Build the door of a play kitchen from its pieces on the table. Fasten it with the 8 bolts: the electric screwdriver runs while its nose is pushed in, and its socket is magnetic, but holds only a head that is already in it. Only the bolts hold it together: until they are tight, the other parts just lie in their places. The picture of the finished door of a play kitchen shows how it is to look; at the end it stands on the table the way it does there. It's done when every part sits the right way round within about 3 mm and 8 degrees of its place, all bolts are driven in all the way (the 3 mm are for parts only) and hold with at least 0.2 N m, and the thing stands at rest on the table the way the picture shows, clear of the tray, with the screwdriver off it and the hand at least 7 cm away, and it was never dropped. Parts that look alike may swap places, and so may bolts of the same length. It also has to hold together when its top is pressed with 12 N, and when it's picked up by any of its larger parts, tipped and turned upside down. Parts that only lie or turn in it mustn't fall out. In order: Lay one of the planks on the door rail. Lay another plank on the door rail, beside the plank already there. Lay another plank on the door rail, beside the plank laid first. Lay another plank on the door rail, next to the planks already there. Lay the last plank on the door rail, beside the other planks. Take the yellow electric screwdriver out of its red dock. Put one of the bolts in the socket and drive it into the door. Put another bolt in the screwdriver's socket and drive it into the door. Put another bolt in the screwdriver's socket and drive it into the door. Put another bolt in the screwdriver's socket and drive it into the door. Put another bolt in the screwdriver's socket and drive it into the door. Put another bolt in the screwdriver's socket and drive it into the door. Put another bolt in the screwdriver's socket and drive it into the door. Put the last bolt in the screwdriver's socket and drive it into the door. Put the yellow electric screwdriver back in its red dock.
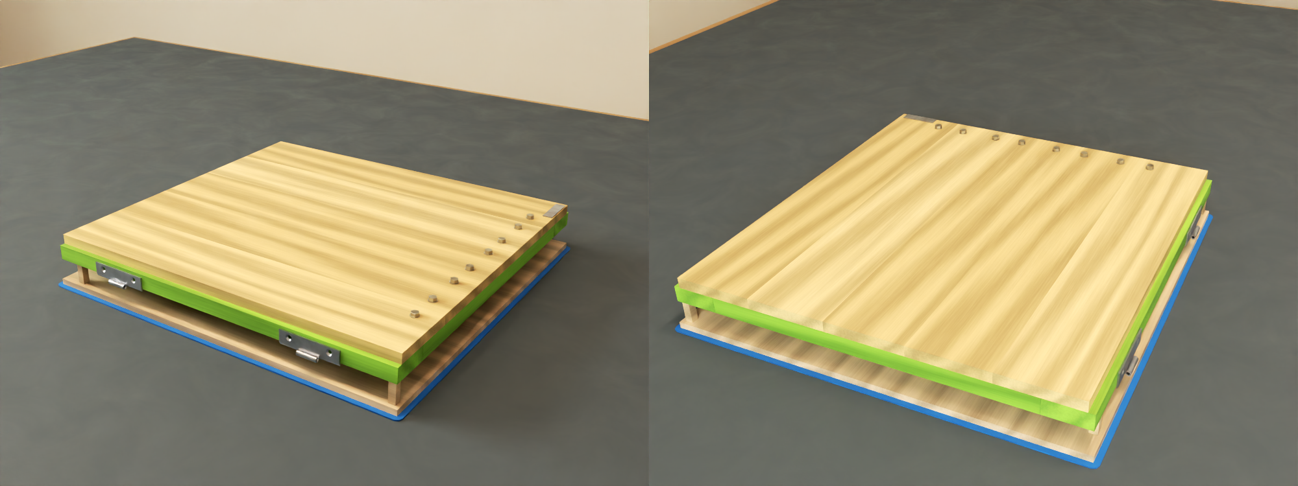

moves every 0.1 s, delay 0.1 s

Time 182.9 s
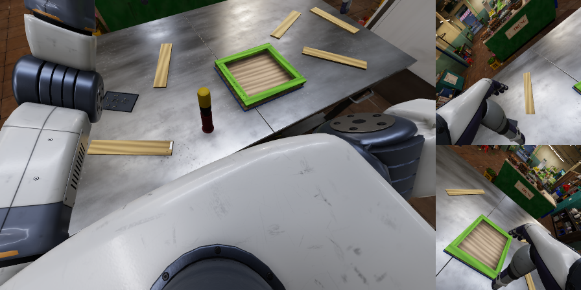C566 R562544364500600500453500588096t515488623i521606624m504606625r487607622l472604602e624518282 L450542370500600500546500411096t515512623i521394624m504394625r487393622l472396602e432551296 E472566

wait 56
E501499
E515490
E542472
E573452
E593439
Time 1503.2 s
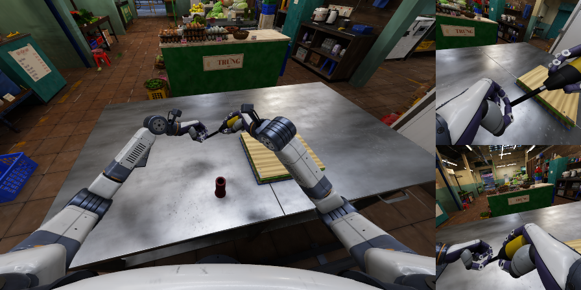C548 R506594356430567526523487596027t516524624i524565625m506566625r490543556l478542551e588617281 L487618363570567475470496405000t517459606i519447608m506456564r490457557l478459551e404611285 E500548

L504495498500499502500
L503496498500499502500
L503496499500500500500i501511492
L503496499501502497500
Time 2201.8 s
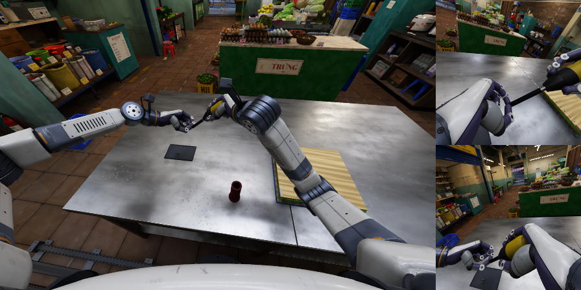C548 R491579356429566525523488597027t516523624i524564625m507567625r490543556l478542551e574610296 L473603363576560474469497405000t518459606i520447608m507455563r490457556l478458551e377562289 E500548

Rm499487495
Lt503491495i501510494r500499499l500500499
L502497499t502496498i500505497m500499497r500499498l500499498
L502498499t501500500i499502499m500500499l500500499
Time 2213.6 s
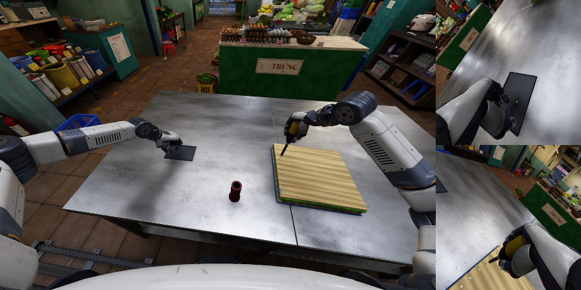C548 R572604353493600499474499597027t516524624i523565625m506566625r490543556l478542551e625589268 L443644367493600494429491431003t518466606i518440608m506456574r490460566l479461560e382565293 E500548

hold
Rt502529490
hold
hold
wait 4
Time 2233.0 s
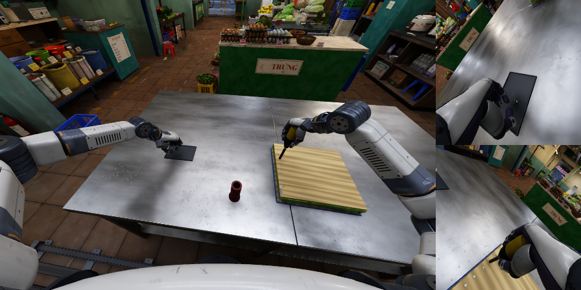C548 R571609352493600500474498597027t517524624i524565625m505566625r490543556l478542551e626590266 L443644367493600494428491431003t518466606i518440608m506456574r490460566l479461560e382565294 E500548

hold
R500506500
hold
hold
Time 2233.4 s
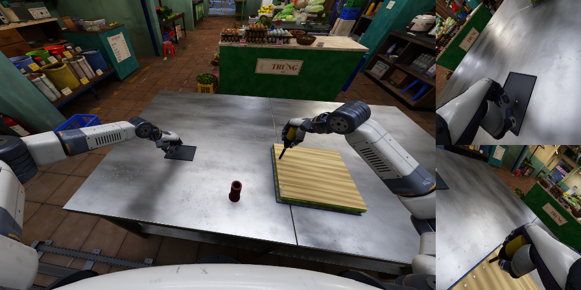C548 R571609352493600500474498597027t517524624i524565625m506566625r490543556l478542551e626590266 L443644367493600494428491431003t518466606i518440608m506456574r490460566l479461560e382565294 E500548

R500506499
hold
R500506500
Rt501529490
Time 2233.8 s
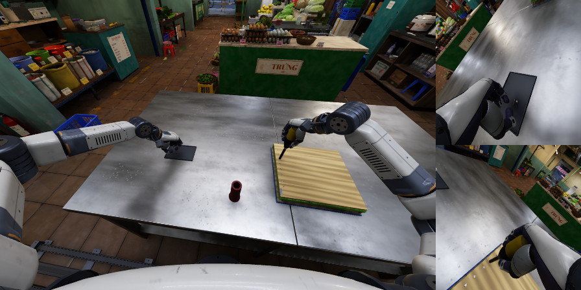C548 R571610352493600500474498597027t517524624i524565625m506566625r490543556l478542551e626591265 L443644367493600494428491431003t518466606i518440608m506456574r490460566l479461560e382565294 E500548

R499506500
hold
R500506500
hold
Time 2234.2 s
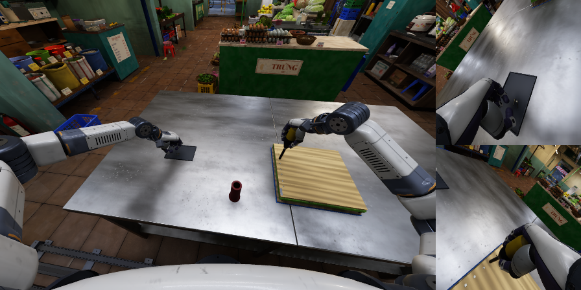C548 R571610352493600500474498597027t516524624i524565625m506566625r490543556l478542551e626591265 L443644367493600494428491431003t518466606i518440608m506456574r490460566l479461560e382565294 E500548

R500506500
hold
R500507500
hold
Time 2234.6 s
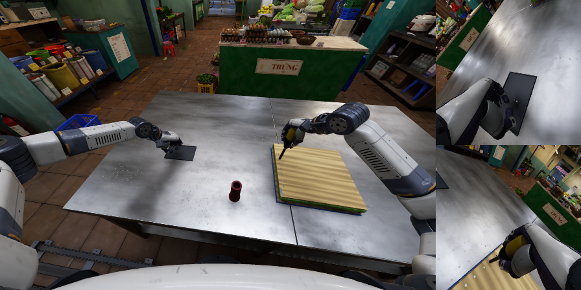C548 R571610352493600500474498597027t516524624i524565625m506566625r490543556l478542551e626591265 L443644367493600494428491431003t518466606i518440608m506456574r490460566l479461560e382565294 E500548

hold
hold
hold
hold
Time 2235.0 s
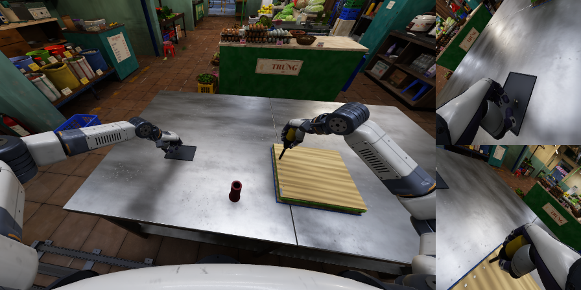C548 R571610352493600500474498597027t516524624i524565625m506566625r490543556l478542551e626591265 L443644367493600494428491431003t518466606i518440608m506456574r490460566l479461560e382565294 E500548

hold
hold
R500506500
hold
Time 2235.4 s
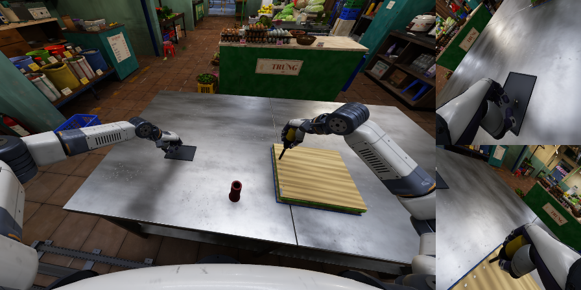C548 R571610352493600500474498597027t516524624i524565625m506566625r490543556l478542551e626591265 L443644367493600494428491431003t518466606i518440608m506456574r490460566l479461560e382565294 E500548

R500507499
hold
R500506500
hold
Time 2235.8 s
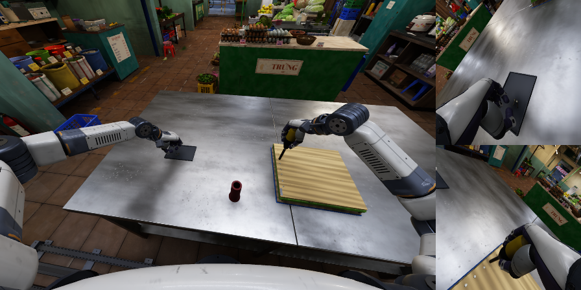C548 R571610352493600500474498597027t516524624i524565625m506566625r490543556l478542551e626591265 L443644367493600494428491431003t518466606i518440608m506456574r490460566l479461560e382565294 E500548

hold
hold
R499506500
hold
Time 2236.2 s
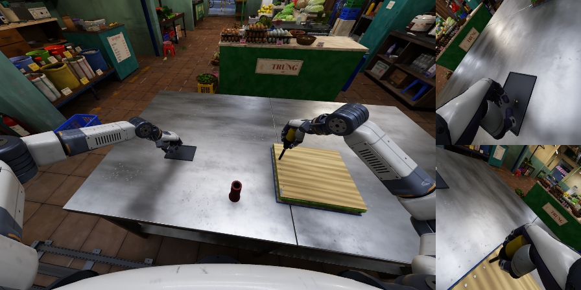C548 R571611352493600500474498597027t516524624i524565625m506566625r490543556l478542551e625591265 L443644367493600494428491431003t518466606i518440608m506456574r490460566l479461560e382565294 E500548

R500506500
hold
R500506500
hold
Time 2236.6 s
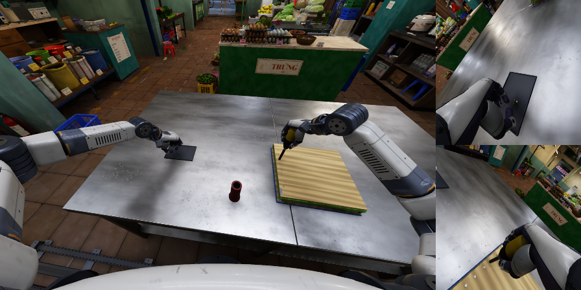C548 R571611352493600500474498597027t516524624i524565625m506566625r490543556l478542551e625591265 L443644367493600494428491431003t518466606i518440608m506456574r490460566l479461560e382565294 E500548

R500507500
Ri498489497
R501506500t510530491i498493498
Rt508530490i498491497
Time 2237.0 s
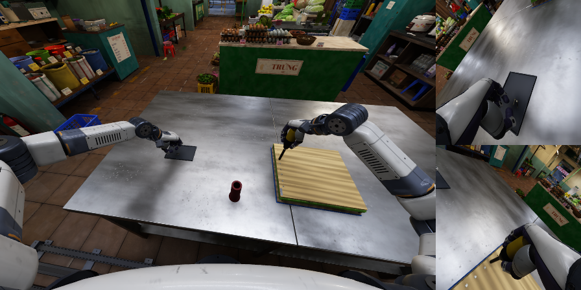C548 R571611352493600500474498596027t512523624i524564625m507567625r490543556l478542551e626591265 L443644367494600494428491431003t518466606i518440608m506456574r490460566l479461560e382565294 E500548

Ri498490497
hold
Rt504530490
hold
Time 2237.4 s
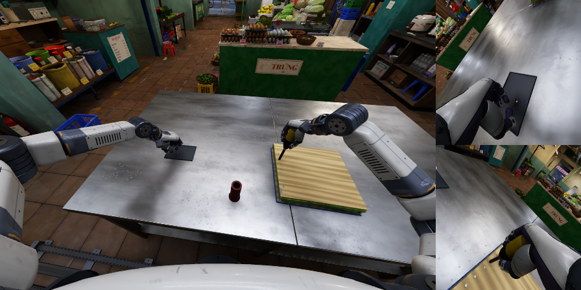C548 R571611352493600500474498597027t515523624i524565625m506567625r490543556l478542551e625591265 L443644367493600494428491431003t518466606i518440608m506456574r490460566l479461560e382565294 E500548

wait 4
R500504500
R500501500
R500500500
R500498500
R500495500
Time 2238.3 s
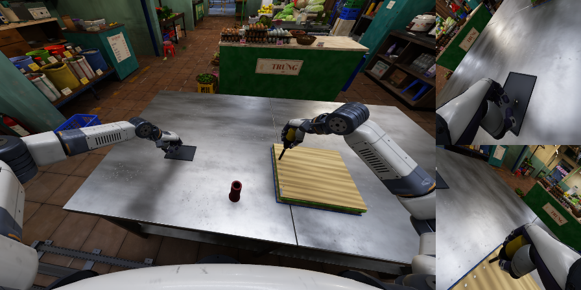C548 R571610352493600500474499597027t515524624i524565625m506567625r490543556l478542551e625591265 L443644367493600494428491431003t518466606i518440608m506456574r490460566l479461560e382565293 E500548

R500491500
R500485500i498488496
R499481500
R499488500
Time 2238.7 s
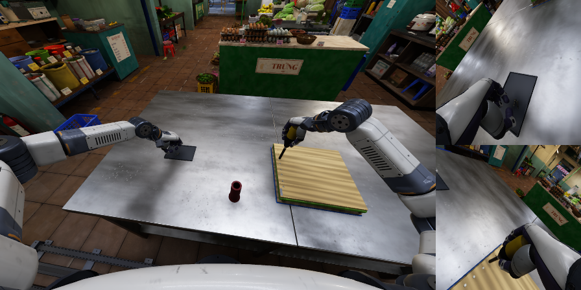C548 R571606352493600499474499597027t516524624i524565625m506567625r490543556l478542551e625589267 L443644367493600494428491431003t518466606i518440608m506456574r490460566l479461560e382564293 E500548

hold
hold
hold
hold
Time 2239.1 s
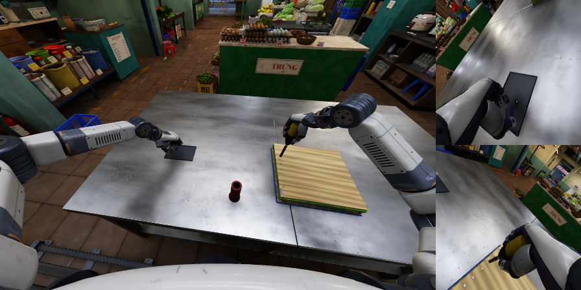C548 R571604352493600499474499597027t516524624i524565625m506567625r490543556l478542551e625589267 L443644367493600494429491431003t518466606i518440608m506456574r490460566l479461560e382564293 E500548

hold
hold
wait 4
Rt502530490
hold
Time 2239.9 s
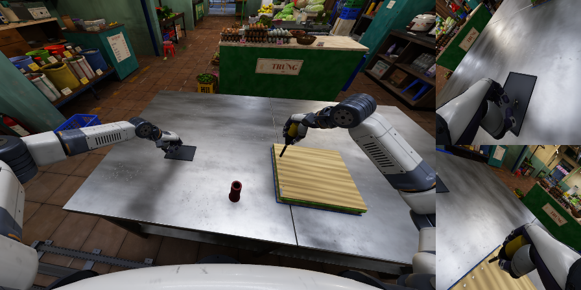C548 R571604352493600499474499597027t516524624i524565625m506567625r490543556l478542551e625589267 L443644367493600494428491431003t518466606i518440608m506456574r490460566l479461560e382565293 E500548

hold
hold
hold
hold
hold
Rt502529490
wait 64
L501501499
L503503498
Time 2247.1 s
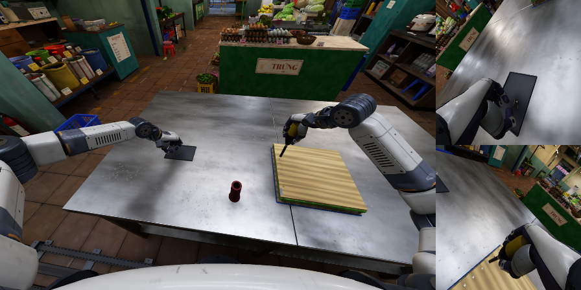C548 R571604352493600499474499597027t516524624i524565625m506567625r490543556l478542551e625589267 L443644367493600494429491431003t518466606i518440608m506456574r490460566l479461560e382565293 E500548

L504505496
L504506496
Rm499487495 L503506497
L502505498
